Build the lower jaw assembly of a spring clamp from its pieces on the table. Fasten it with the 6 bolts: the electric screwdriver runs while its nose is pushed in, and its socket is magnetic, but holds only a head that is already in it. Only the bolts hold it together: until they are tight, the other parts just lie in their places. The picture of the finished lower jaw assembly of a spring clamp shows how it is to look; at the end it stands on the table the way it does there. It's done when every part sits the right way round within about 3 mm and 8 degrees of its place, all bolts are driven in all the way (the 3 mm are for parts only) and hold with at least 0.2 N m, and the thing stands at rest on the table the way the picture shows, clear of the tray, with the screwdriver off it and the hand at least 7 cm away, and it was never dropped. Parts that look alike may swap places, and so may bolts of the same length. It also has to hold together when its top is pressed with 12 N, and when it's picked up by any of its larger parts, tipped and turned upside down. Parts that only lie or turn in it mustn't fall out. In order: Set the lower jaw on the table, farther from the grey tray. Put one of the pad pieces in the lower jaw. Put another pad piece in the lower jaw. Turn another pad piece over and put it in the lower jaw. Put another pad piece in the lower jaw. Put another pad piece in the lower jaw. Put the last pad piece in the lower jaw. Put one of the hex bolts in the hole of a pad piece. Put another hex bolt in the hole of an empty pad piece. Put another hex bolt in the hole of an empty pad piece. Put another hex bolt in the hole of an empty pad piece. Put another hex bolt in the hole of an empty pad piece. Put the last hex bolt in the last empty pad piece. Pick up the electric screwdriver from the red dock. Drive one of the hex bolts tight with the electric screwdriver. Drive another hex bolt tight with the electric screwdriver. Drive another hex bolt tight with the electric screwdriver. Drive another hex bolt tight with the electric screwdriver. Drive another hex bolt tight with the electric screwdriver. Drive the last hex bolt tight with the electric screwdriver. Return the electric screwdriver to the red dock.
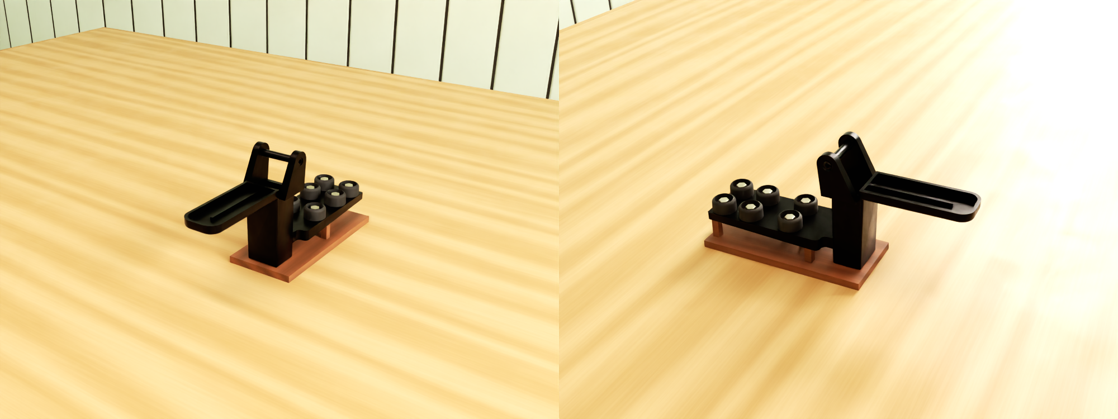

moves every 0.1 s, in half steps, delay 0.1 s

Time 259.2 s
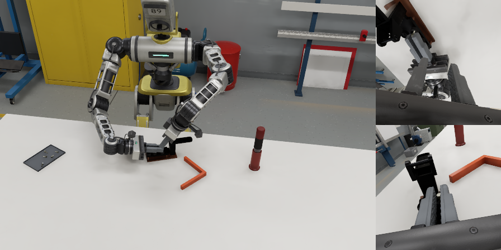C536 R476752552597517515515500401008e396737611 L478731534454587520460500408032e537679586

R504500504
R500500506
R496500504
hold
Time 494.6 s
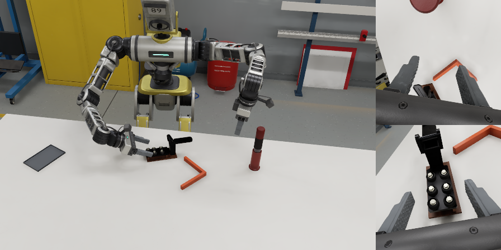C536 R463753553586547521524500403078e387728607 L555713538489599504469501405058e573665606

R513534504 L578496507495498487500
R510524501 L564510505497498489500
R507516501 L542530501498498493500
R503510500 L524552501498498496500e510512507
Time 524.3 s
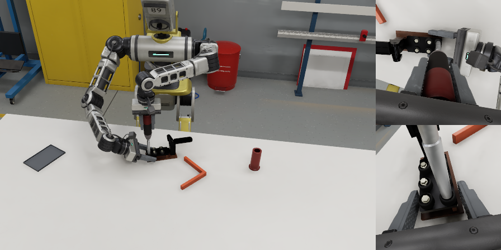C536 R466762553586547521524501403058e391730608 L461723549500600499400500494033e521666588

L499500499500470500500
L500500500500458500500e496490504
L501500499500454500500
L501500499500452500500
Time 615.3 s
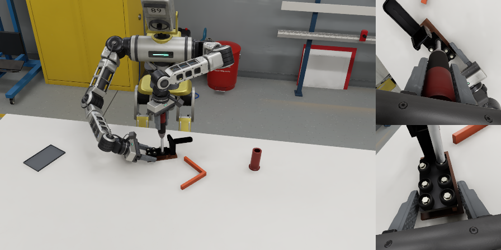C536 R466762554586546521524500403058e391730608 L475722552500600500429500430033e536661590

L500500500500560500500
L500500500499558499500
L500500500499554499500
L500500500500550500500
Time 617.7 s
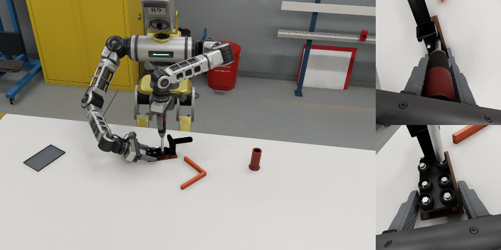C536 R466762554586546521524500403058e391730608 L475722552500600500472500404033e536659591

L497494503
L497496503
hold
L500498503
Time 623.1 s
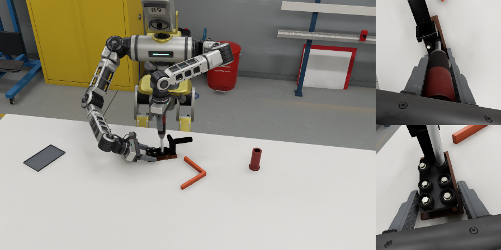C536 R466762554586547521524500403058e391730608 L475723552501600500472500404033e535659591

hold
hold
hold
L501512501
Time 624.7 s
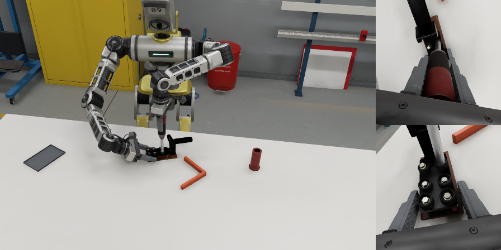C536 R466762554586547521524500403058e391730608 L475724552500600500472500404033e535659591

L500512500
hold
hold
hold
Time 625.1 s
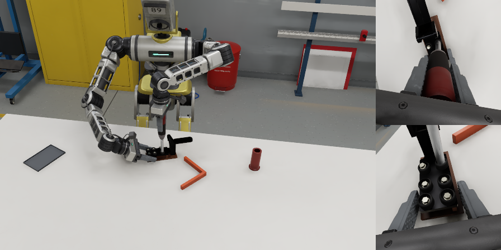C536 R466762554586547521524500403058e391730608 L475724552500600500472500404033e535659591

L499510499
hold
hold
hold
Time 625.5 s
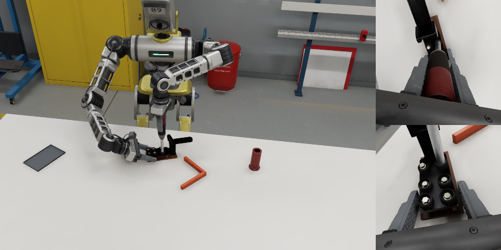C536 R466762554586547521524500403058e391730608 L475724552500600500472500404033e535659590

hold
hold
hold
hold
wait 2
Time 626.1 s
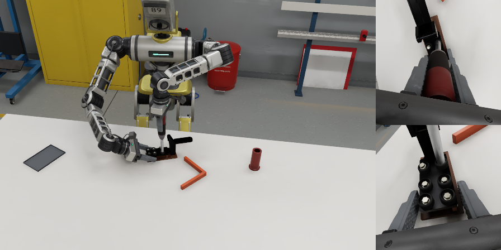C536 R466762554586547521524500403058e391730608 L475724552501600500472500404033e535659590

hold
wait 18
L500508500
L500504500
L499496501500502500500
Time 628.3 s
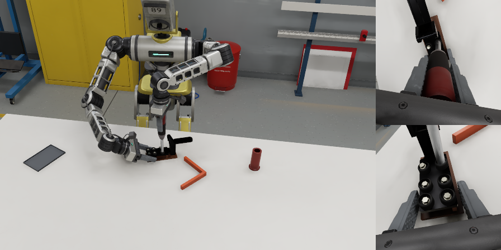C536 R466762554586547521524500403058e391730608 L475724552501600500472500404033e535659590

L495488506500504497500
L486484515500510492500
L475476526500518486500
L467478535499522483500
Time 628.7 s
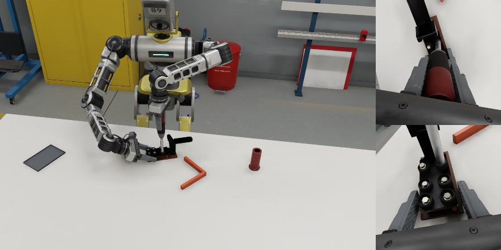C536 R466762554586546522524500403058e391730608 L474723553504600498468499405033e533657591

L468488531497520483500
L477494525497516486500
L488502513500510492500
L496506504500506497500
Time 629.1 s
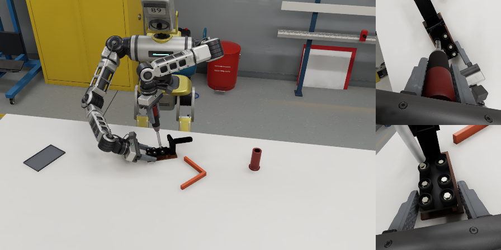C536 R466762554586546522524500403058e391730608 L468720560515599495455503411033e524654592

L501508501
hold
L500502500
hold
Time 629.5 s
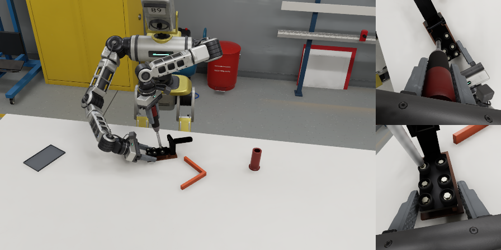C536 R466762554586546522524500403058e391730608 L467721561517598495452503412033e523654592

hold
hold
L500498500
hold
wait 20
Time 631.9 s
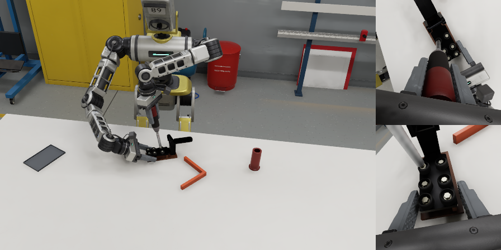C536 R466762554586546522524500403058e391730608 L467721561517598495452503412033e523654592

hold
hold
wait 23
L500500500
L503502500500500497500
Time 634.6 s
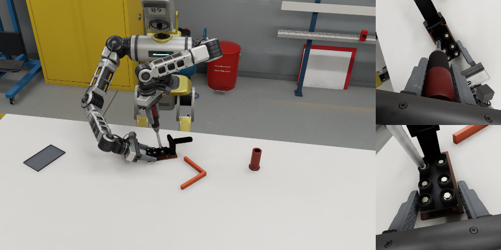C536 R466762554586546521524500403058e391730608 L467721561517598495452503412033e523654592

L501504499
L499506499
L508502494502500507500
L522500491506500517500
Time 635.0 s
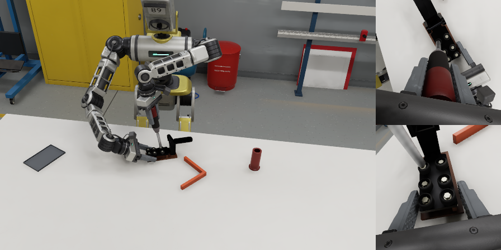C536 R466762554586546521524500403058e391730608 L467722561517598494452503412033e523655592

L531500488506500522500
L531502490505500521500
L521502492505514513500
L510504495502532504500
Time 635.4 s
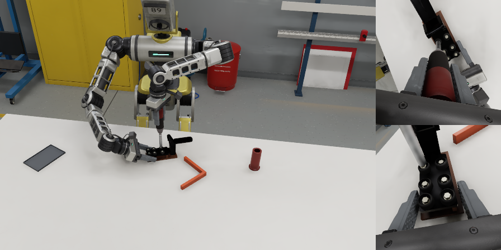C536 R466762554586546521524500403058e391730608 L473721559501600500451500413033e535657591

L503506497499548499500
L501506499498558496500
L500504497498562496500
L500504497499564499500
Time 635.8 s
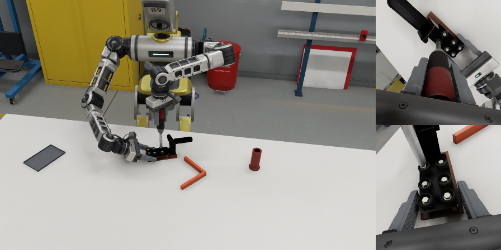C536 R466762554586546521524500403058e391730608 L474722558500600500422500437033e538659591

L500504497499562499500
L500506500499558499500
L500506500499554499500
L503504500497548497500
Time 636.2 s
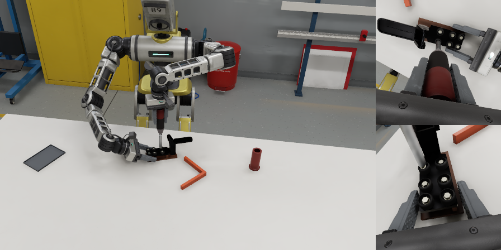C536 R466762554586546521524500403058e391730608 L473722558499600500403499478033e538662590

hold
L503504497500494497500
L503504497500470497500
L503506500498458496500e494488503
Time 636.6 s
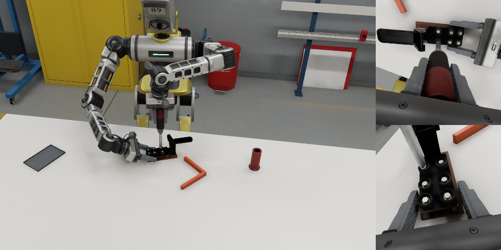C536 R466762554586546521524500403058e391730608 L473722558499600500401499487033e538663590

L503504500498454496500
L503504497500452497500
L503504497500452497500
L504504498500452497500
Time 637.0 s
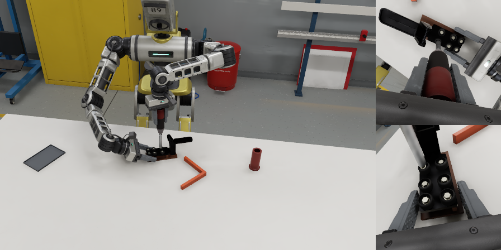C536 R466762554586546521524500403058e391730608 L473722558499600500411499454033e538661590

L504504498498452496500
L503504500498452496500
L501504499500450497500
L501506499500450497500
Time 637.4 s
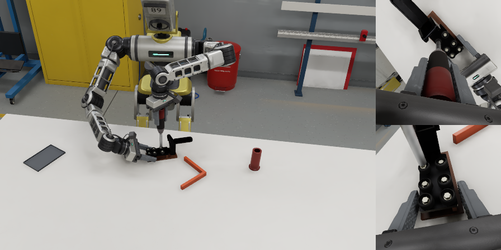C536 R466762554586546521524500403058e391730608 L474722559500600500434500425033e538659591

L501506499500452497500
L501504499498454496500
L503502500498462496500
L503500500499476499500
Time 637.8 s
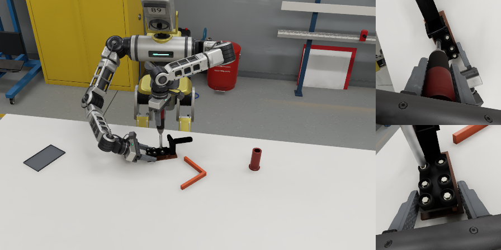C536 R466762554586546521524500403058e391730608 L474722559500600501464500407033e537658591

L503498500499488499500
L500498500
L496496502
L497496503e494490503
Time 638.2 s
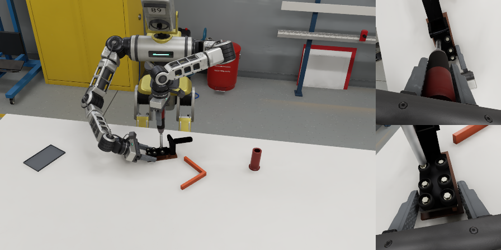C536 R466762554586546521524500403058e391730608 L474721559500600500471500404033e537657592

L497496503
L497496503
hold
L497498500
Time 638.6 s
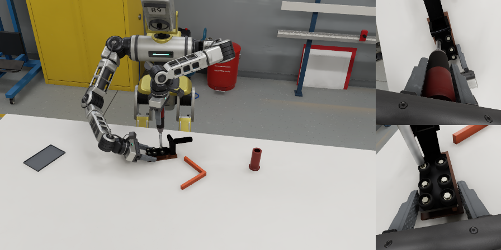C536 R466762554586546521524500403058e391730608 L473721559501600500471500404033e536655592

hold
hold
hold
hold
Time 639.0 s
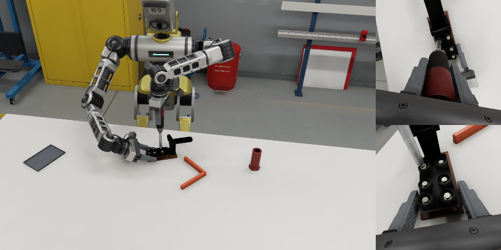C536 R466762554586546521524500403058e391730608 L473721559501600500471500404033e536655592

hold
hold
hold
hold
hold
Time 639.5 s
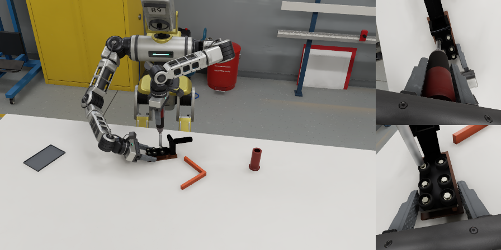C536 R466762554586546521524500403058e391730608 L473721559501600500471500404033e536655592

hold
hold
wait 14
L500496500
L503490500
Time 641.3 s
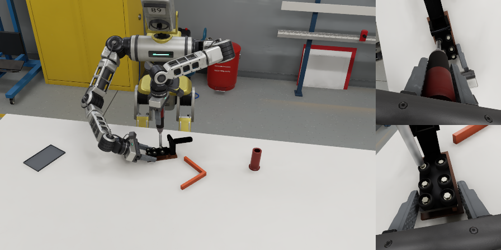C536 R466762554586546521524500403058e391730608 L473721559501600500471500404033e536655592

L501484499
L499480499
L499480499
L499484499
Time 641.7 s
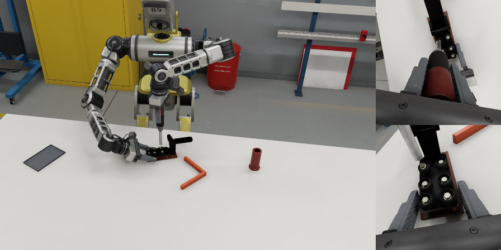C536 R466762554586546521524500403058e391730608 L473718559500600500471500404033e536654593

L499490499
hold
hold
hold
